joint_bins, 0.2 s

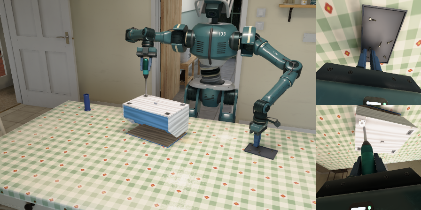R joints 106 88 -93 134 -97 79 -140, 387 -323 358, 43 6 -90, -14 99 0, 34. L joints 58 51 -91 82 -108 63 102, 454 323 26, 0 0 -100, 92 -38 0, 12. Torso joints 474. Base. Camera 1869 270 757, -88 -31 -36, -33 94 0

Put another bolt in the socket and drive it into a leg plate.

128 129 128 128 128 127 127 2 128 128 128 128 128 128 128 28 128 128 128 128
